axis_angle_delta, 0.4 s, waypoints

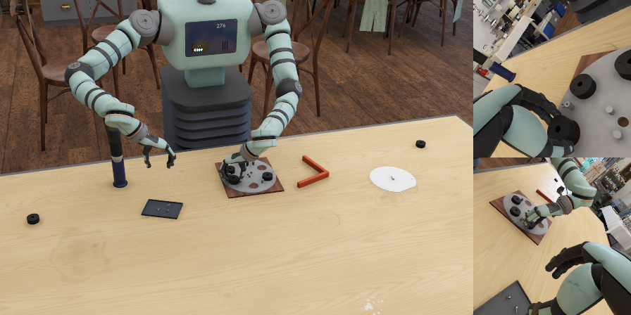R 523 -270 160, 0 1 -100, 17 99 1, 45, tips 13 10 105, 20 68 105, 5 68 105. L 467 -21 30, 0 -2 -100, 53 85 -2, 30, tips 13 -17 105, 20 -59 106, 6 -59 105. Base. Camera 1901 -444 1050, -81 24 -53, 28 96 2

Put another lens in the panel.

right rotation: -1.00 -0.02 -0.03 0.1; gripper: 4.5; thumb: 0.0 0.0 0.0; index: 0.0 -0.1 0.0; middle: 0.0 0.0 0.0
left position: -0.1 0.2 -0.5; rotation: 0.90 0.28 -0.34 1.5; gripper: 1.5; thumb: 0.1 -1.0 -0.1; index: -0.1 0.5 -0.1; middle: 0.0 0.5 -0.1
